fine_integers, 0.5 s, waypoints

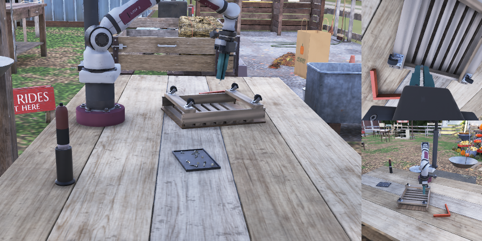R 436 190 130, -13 -8 -99, -84 -51 16, 6. Camera 271 -1607 475, 1 96 -28, 100 0 2
43629,18969,13028,26179,-14693,-1118,629

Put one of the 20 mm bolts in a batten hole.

47891,25567,11700,26599,-11921,5526,523
